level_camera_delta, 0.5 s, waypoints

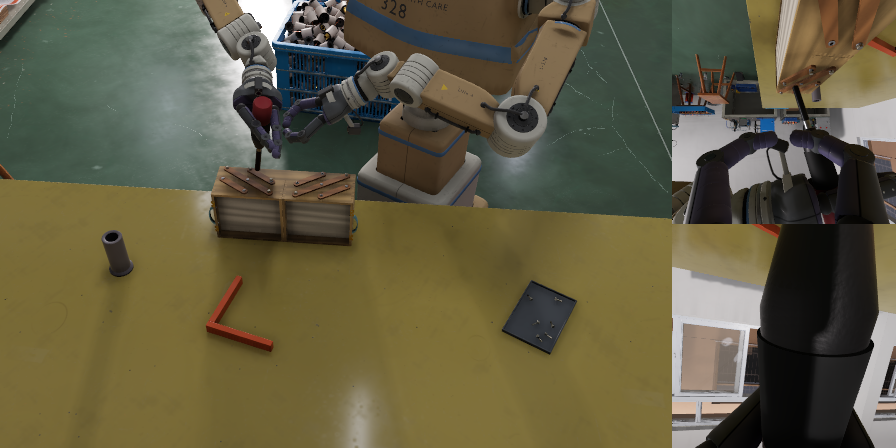R -129 736 949, 8 22 -97, 99 11 11, 0, tips 0 24 143, 0 31 158. L -96 798 1081, -86 50 -9, 10 0 -100, 12, tips 0 14 130, 0 -14 131. Base. Camera 1781, 1 70 71, 100 -1 0

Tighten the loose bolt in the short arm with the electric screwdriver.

R520480511482478486500t509534464i492438478 L500500500t500500500i500501500 B500500500
